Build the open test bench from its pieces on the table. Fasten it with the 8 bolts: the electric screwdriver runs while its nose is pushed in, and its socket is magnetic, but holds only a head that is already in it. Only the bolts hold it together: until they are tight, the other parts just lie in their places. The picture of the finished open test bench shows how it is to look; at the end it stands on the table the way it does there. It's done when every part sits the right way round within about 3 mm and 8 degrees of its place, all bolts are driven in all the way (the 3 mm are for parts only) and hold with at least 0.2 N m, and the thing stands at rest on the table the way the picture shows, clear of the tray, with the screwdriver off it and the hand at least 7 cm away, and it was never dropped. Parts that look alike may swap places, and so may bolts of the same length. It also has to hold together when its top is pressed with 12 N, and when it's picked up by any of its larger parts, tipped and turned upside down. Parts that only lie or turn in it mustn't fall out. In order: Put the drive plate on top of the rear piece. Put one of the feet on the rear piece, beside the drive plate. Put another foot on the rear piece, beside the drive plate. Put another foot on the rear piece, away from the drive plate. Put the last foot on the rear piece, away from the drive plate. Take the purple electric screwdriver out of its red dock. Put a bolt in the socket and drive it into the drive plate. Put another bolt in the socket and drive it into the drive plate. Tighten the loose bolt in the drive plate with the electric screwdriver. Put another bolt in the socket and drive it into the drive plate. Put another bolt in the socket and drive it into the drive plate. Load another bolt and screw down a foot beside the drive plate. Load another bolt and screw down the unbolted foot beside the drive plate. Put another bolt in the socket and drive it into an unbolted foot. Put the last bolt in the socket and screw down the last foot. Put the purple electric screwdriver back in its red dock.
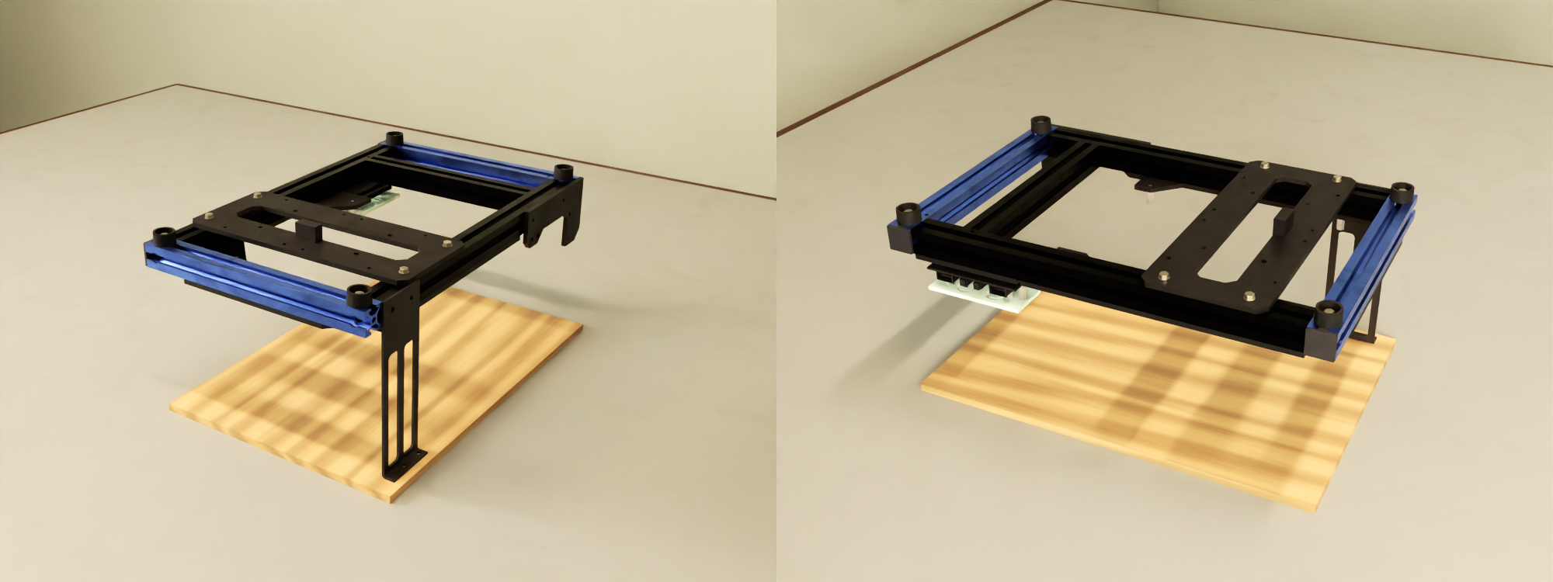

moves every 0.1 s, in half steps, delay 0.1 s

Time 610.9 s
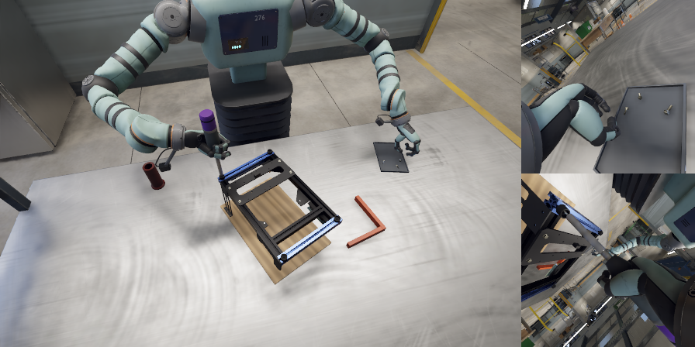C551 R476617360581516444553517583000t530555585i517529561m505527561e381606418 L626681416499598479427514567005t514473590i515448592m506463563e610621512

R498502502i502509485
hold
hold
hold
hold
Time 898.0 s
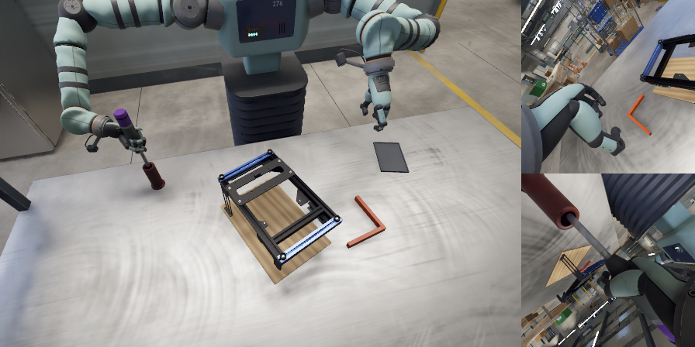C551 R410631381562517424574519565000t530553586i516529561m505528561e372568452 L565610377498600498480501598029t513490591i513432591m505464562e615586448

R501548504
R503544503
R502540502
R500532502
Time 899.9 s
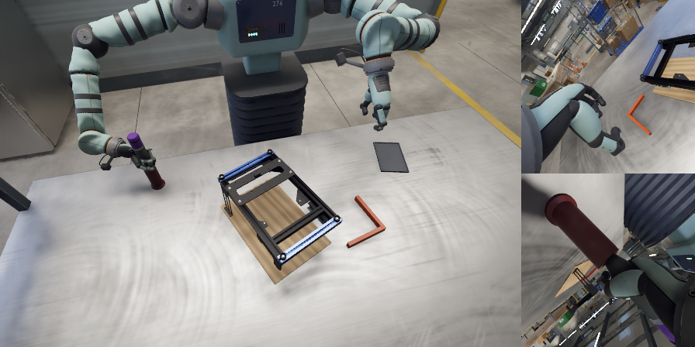C551 R410652380562517424574519565000t530553586i516529561m505528561e374584447 L565610377499600498480501598029t513490591i513432591m505464562e615586448

R501506504
R501504504i501509486
R501494504
hold
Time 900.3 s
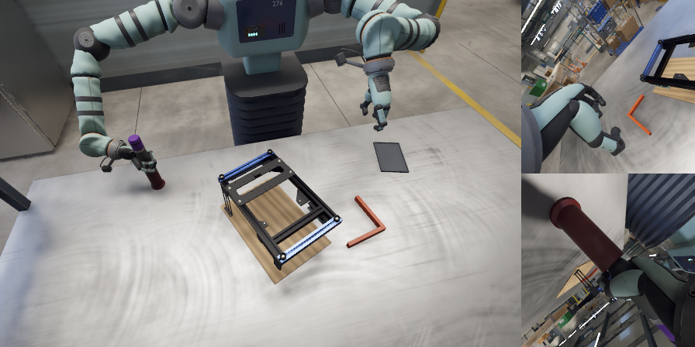C551 R410654380562518424574519565000t530553586i516529561m505528561e375585447 L565610377498600498480501598029t513490591i513432591m505464562e615586448

hold
Rt499503499
Rt498503499m499512486
hold
Rt498503499
R501496504500500500500t499501500i501502498m501506494
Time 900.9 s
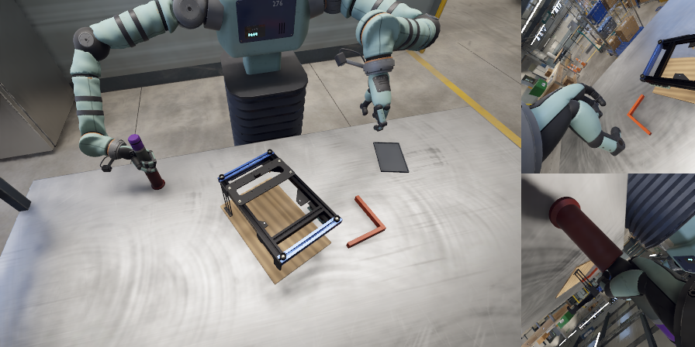C551 R410653380562517424574519565000t529553586i516529561m504528561e375585447 L565610377499600498480501598029t513490591i513432591m505464562e615586448

Rt499493507i501501511m501506495
Rt496474517i501513534m501506495
Rt489456518i500540543m500507498
Rt485449510i497554531m500507498
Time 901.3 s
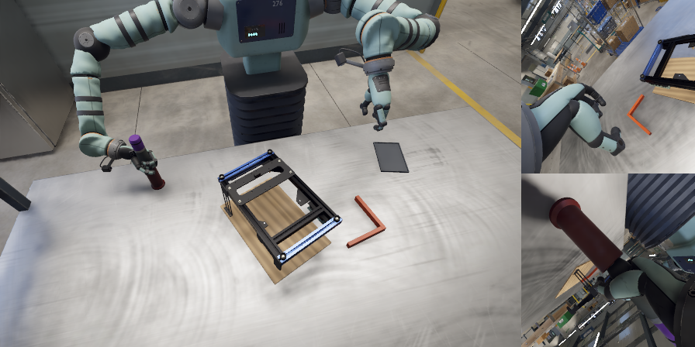C551 R410653380562517424574519565000t528538599i517533586m505530564e375585447 L565610377499600498480501598029t513490591i513432591m505464562e615586448

Rt490464502m500506497
Rt492478497i497522498
Rt496489497i498510497m501504494
Ri499506498
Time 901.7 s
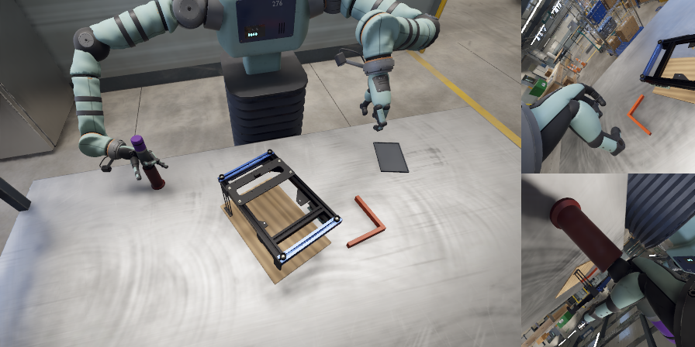C551 R409653380563517424574519565053t515494605i514584606m505534568e375585447 L565610377499600498480501598029t513490591i513432591m505464562e615586448

Rm500501498
Rm500501499
Ri502501500m499504510
R505496503i504500500m499521528
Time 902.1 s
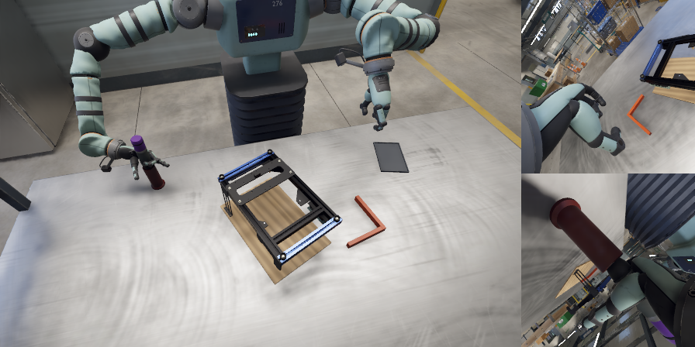C551 R409653380563517424574519565059t513489603i513589604m505534569e375585447 L565610377499600498480501598029t513490591i513432591m505464562e615586448

Ri504500500m499539534
Rm499546525
Rm499533509
hold
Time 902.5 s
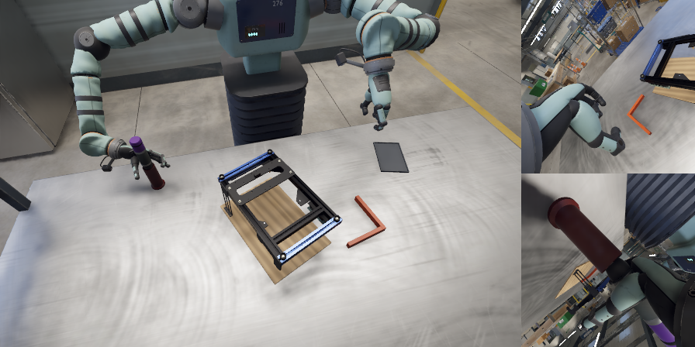C551 R410653380562517424574519565081t513489603i517589604m504576606e375585447 L565610378498600498480501598029t513490591i513432591m505464562e615586448

Rm500509499
hold
R501496504
R498496509
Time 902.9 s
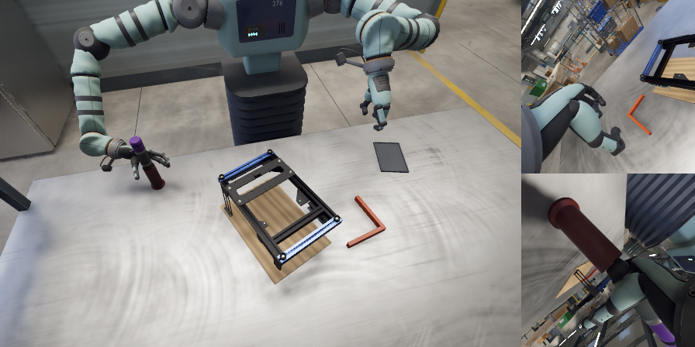C551 R410653381562517424574519565081t513489603i517589604m503589605e375585447 L565610378499600498480501598029t513490591i513432591m505464562e614586448

R493494514m500501500
R488492521
R484492530
R476490538
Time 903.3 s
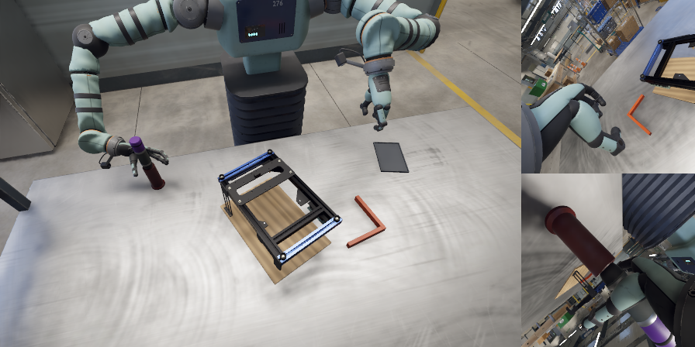C551 R408653384562517424574519565081t513489603i517589604m503590605e374584448 L565610377498600498480501598029t513490591i513432591m505464562e614586448

R469488544
R463486547
R462482550
R463474547
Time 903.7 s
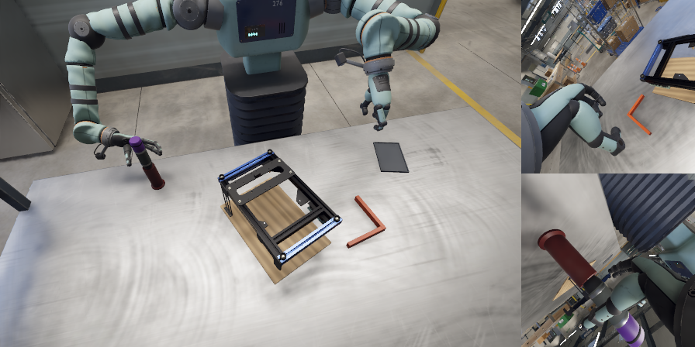C551 R400650393562518424574519564081t513489603i517589604m503590605e372579453 L565610378498600498480501598029t513490591i513432591m505464562e615586448

R468462542
R476442532
R482426522
R489418517
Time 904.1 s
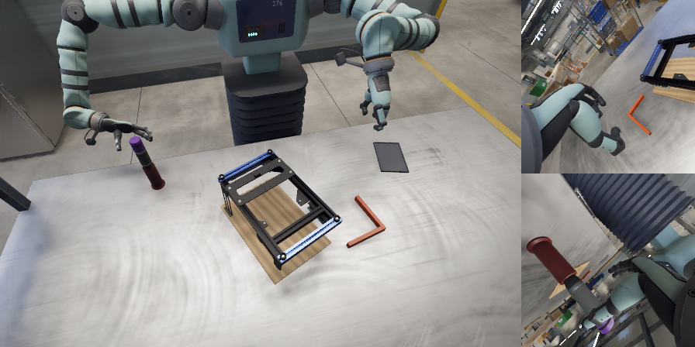C551 R393641401562518424574519564081t513489603i517589604m503590605e370569457 L565610378499600498480501598029t513490591i513432591m505464562e614586448

R492422512
R495440507
R497462505
R499482504
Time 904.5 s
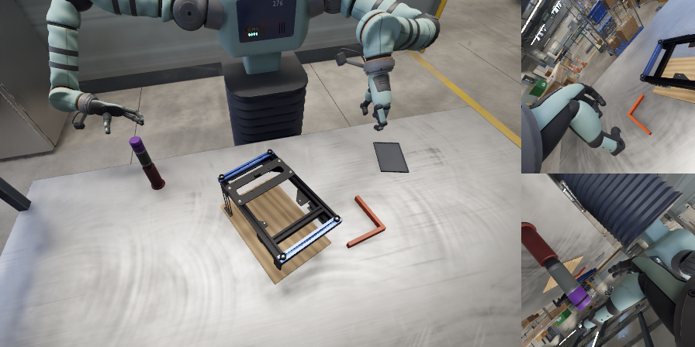C551 R392627403562518424574519564081t513489603i517589604m503590605e372556460 L565610378498600498480501598029t513490591i513432591m505464562e614586448

hold
hold
hold
hold
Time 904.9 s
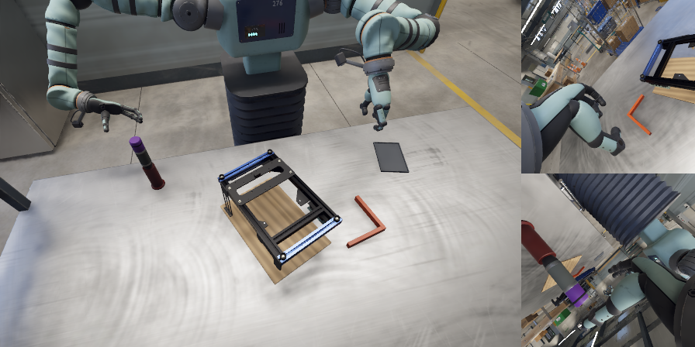C551 R391626403562518424574519565081t513489603i517589604m503590605e372554461 L565610377499600498480501598029t513490591i513432591m505464562e614586448

hold
hold
hold
hold
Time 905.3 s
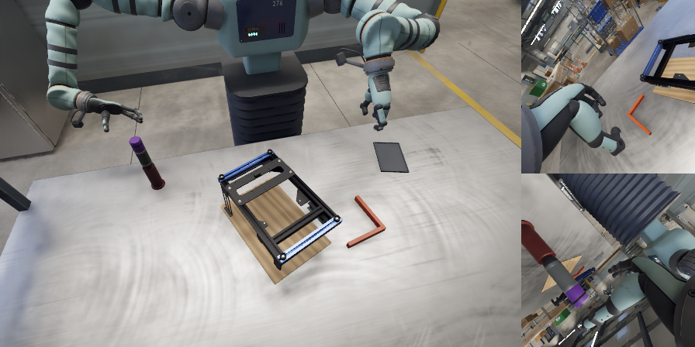C551 R391626403562517424574519565081t513489603i517589604m503590605e372555461 L565610377498600498480501598029t513490591i513432591m505464562e614586448

hold
hold
hold
hold
